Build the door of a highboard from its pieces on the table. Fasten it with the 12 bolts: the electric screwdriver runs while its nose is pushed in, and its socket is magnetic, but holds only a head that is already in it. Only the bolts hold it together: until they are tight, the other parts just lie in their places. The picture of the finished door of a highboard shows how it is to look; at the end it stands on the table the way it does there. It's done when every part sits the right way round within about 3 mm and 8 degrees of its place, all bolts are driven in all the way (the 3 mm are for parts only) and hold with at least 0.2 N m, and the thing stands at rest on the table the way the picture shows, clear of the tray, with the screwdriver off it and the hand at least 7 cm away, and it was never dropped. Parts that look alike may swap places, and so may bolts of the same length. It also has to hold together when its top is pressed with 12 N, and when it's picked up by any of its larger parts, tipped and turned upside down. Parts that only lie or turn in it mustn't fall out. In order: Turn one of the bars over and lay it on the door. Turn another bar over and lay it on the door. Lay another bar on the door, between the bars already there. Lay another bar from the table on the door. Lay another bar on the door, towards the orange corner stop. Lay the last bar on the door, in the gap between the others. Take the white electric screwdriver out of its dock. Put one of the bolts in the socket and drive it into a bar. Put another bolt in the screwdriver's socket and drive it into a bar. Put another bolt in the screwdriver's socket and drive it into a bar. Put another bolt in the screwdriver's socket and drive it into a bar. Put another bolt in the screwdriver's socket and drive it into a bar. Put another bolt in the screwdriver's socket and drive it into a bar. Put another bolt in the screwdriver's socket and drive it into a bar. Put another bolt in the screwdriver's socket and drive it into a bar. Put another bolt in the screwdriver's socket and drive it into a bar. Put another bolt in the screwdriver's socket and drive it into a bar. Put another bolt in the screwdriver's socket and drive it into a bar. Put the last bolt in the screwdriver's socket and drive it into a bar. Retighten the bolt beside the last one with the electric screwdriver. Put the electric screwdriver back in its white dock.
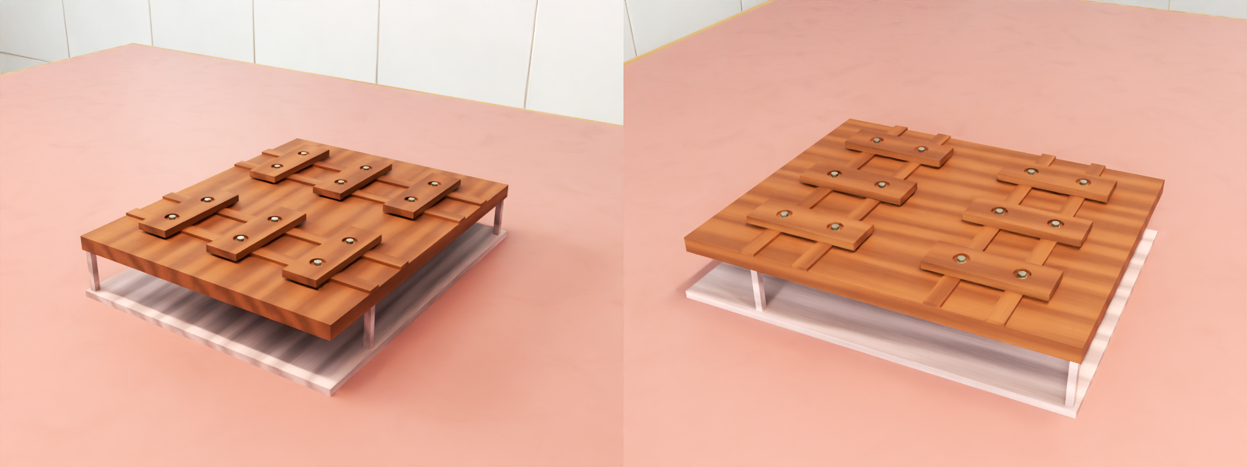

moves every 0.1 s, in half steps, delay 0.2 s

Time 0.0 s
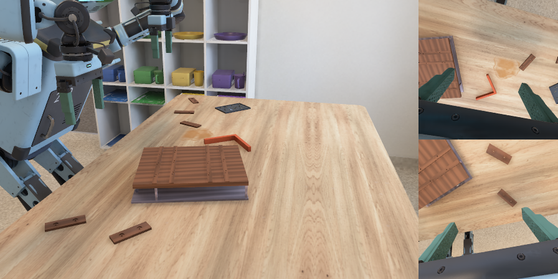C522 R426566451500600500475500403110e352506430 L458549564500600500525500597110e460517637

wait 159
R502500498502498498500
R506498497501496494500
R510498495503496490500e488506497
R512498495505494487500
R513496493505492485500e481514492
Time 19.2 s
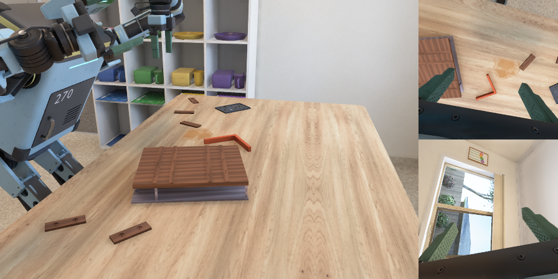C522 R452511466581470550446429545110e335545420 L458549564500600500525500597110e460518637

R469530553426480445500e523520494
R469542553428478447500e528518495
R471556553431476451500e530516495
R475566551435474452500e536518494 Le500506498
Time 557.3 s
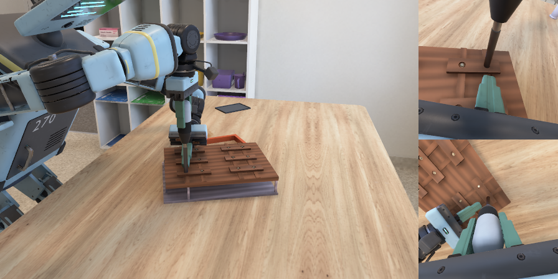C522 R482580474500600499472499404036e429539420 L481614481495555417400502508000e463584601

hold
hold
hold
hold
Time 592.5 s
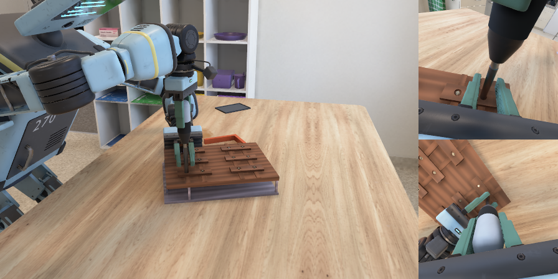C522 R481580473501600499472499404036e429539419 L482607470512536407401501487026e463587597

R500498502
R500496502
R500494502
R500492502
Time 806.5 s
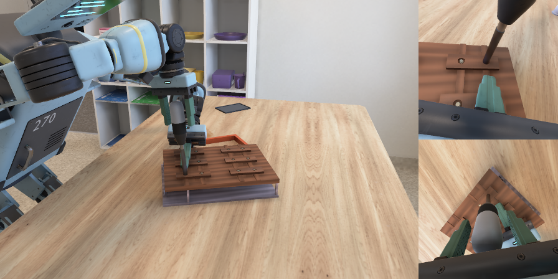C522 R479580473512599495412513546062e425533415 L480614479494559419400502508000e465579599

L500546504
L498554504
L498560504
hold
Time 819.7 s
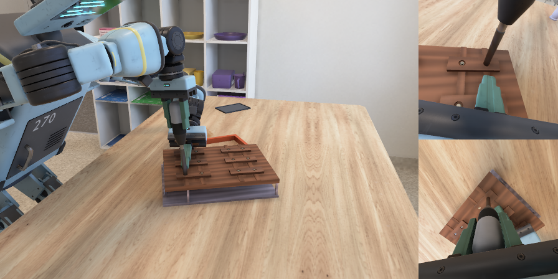C522 R478581471510599495412512546036e425534414 L480614479495555416400503508000e464581600

R502478500
hold
hold
hold
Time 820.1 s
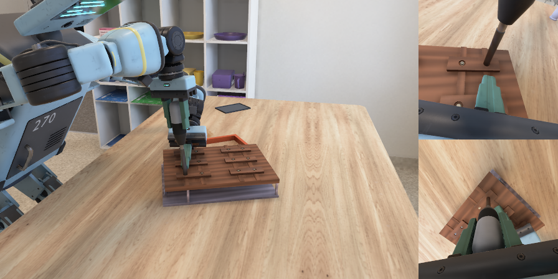C522 R478581471510599495412512546036e425534414 L480614479495555416400503508000e464581600

hold
hold
hold
hold
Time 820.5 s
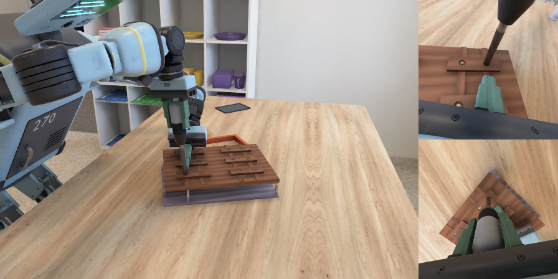C522 R478581471510599495412512546036e425534414 L480614479495555416400503508000e464581600

hold
hold
hold
hold
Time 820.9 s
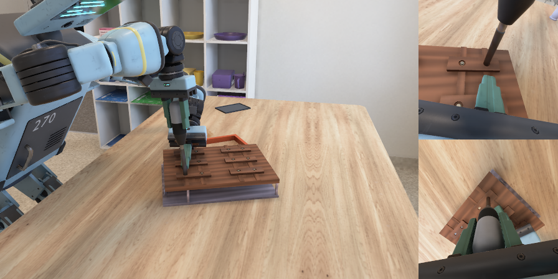C522 R478581471510599495412511546036e425534414 L480614479495555416400503508000e464581600

hold
hold
hold
hold
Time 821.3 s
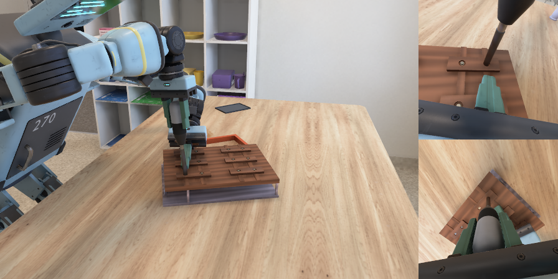C522 R478581471510599495412512546036e425534414 L480614479495555416400503508000e464581600

hold
hold
hold
hold
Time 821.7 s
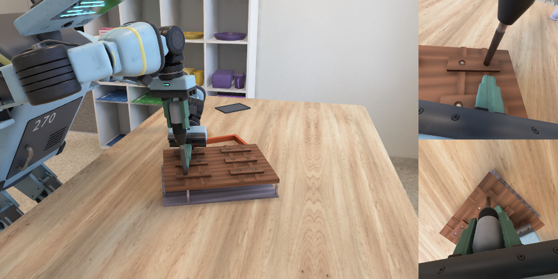C522 R478581471510599495412512546035e425534414 L480614479495555416400503508000e464581600

hold
hold
hold
hold
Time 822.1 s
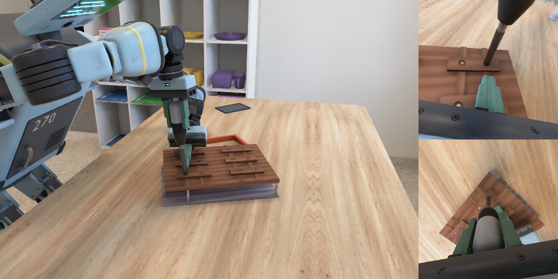C522 R478581471510599495412512546036e425534414 L480614479495555416400503508000e464581600

hold
hold
R502478500
R502476500
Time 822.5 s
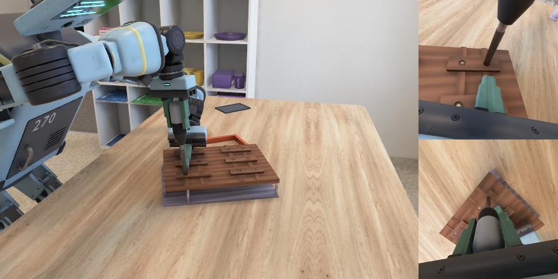C522 R478581471510599495412512546035e425534414 L480614479495555416400503508000e464581600

hold
R502474500
R502474500
R502470500
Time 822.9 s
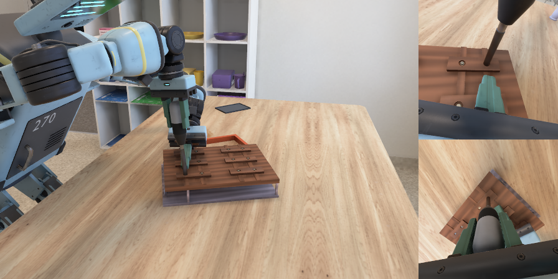C522 R478581471510599495412512546036e425534414 L480614479495555416400503508000e464581600

hold
hold
R502470500
hold
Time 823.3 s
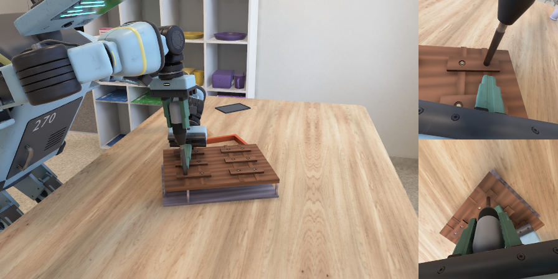C522 R478581471510599495412511546036e425534414 L480614479495555416400503508000e464581600

hold
hold
hold
hold
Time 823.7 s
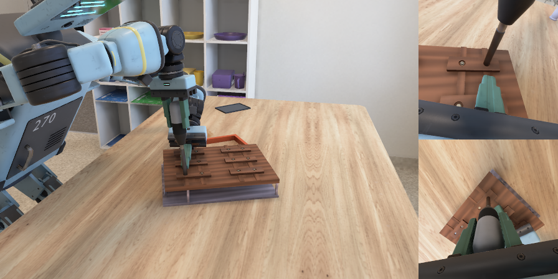C522 R478581471510599495412512546036e425534414 L480614479495555416400503508000e464581600

hold
hold
R502470500
R502468500
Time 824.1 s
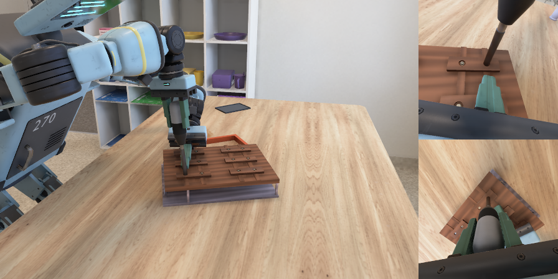C522 R478581471510599495412512546036e425534414 L480614479495555416400503508000e464581600

R502466500
hold
R500464500
R502462500
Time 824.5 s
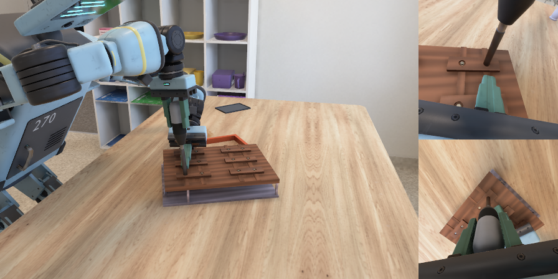C522 R478581471510599495412511546036e425534414 L480614479495555416400503508000e464581600

hold
hold
hold
R500464500
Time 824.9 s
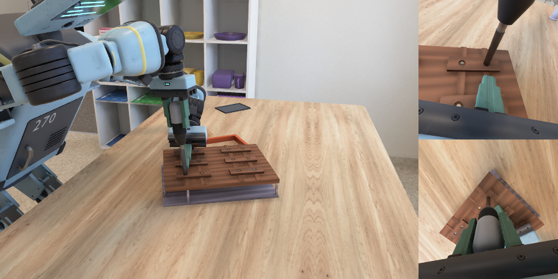C522 R478581471510599495412511546036e425534414 L480614479495555416400503508000e464581600

hold
hold
hold
hold
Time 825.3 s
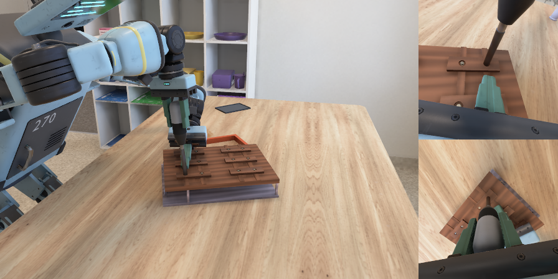C522 R478580471510599495412512546036e425534414 L480614479495555416400503508000e464581600

hold
hold
R500462500
hold
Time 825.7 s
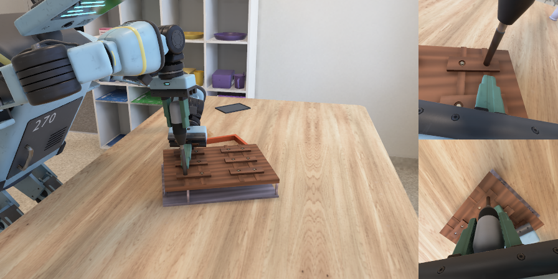C522 R478580471510599495412512546036e425534414 L480614479495555416400503508000e464581600

R500462502
hold
hold
hold
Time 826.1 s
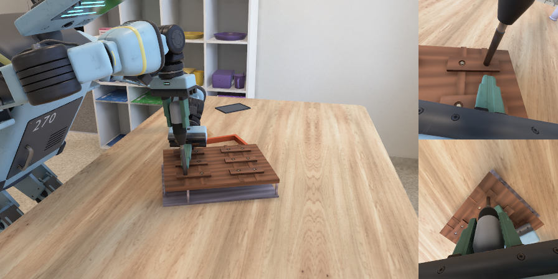C522 R478580471510599495412512546036e425534414 L480614479495555416400503508000e464581600

hold
R500462502
hold
hold
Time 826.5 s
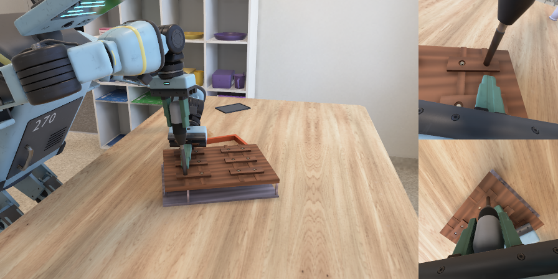C522 R478580471510599495412512546036e425534414 L480614479495555416400503508000e464581600

hold
hold
hold
hold
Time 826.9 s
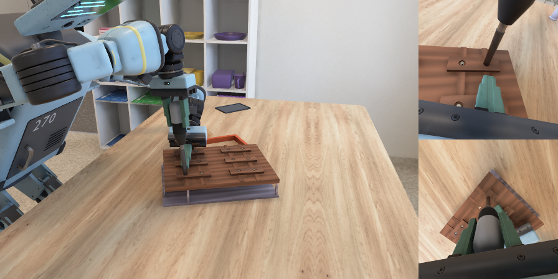C522 R478580471510599495412512546036e425534414 L480614479495555416400503508000e464581600

hold
hold
hold
R502462500
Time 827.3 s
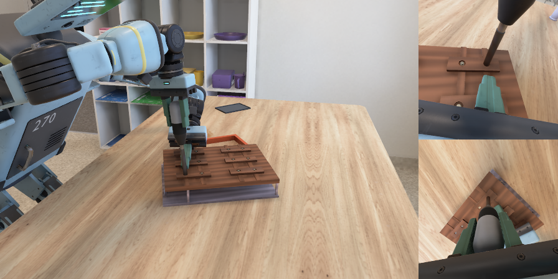C522 R478580471510599495412512546036e425534414 L480614479495555416400503508000e464581600

hold
hold
R500462502
hold
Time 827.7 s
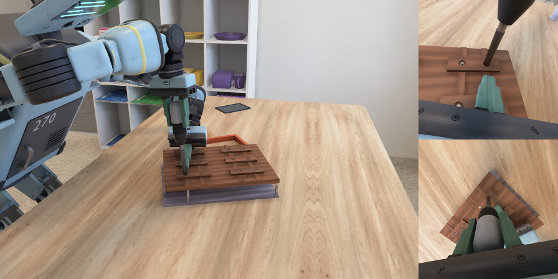C522 R478580471510599495412511546036e425534414 L480614479495555416400503508000e464581600

hold
hold
hold
hold
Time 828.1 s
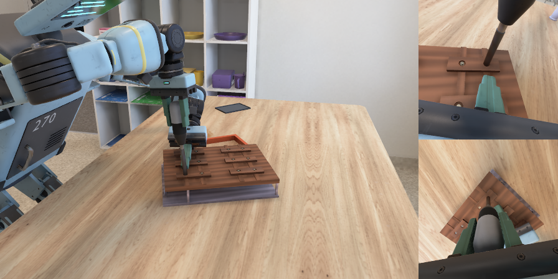C522 R478580471510599495412511546036e425534414 L480614479495555416400503508000e464581600

hold
hold
hold
hold
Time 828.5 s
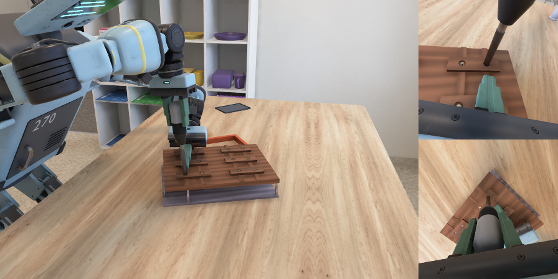C522 R478580471510599495412512546036e425534414 L480614479495555416400503508000e464581600

hold
hold
R502462502
hold
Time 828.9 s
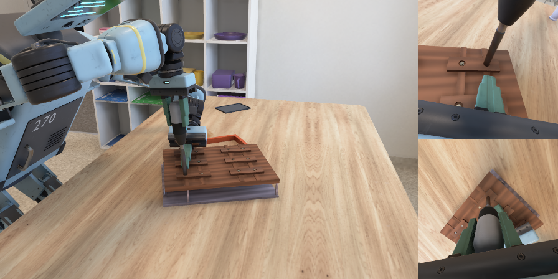C522 R478580471510599495412512546036e425534414 L480614479495555416400503508000e464581600

R500462500
hold
hold
hold
